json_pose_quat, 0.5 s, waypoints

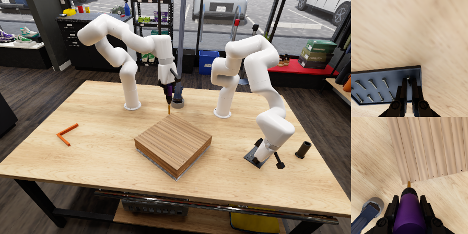R 251 -31 276, 15 13 -98, 69 -73 1, 36. L 480 474 30, -14 -11 -98, 66 -75 -1, 8. Camera 1147 87 807, -78 -7 -63, -11 99 3
{"right": {"position": [0.251, -0.031, 0.276], "rotation": [0.035, -0.925, -0.367, -0.095], "gripper": 0.036}, "left": {"position": [0.480, 0.474, 0.030], "rotation": [0.029, 0.932, 0.353, -0.083], "gripper": 0.008}}

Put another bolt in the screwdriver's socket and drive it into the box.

{"right": {"position": [0.251, -0.031, 0.262], "rotation": [0.035, -0.924, -0.370, -0.089], "gripper": 0.000}, "left": {"position": [0.480, 0.473, 0.031], "rotation": [0.028, 0.932, 0.350, -0.084], "gripper": 0.000}}
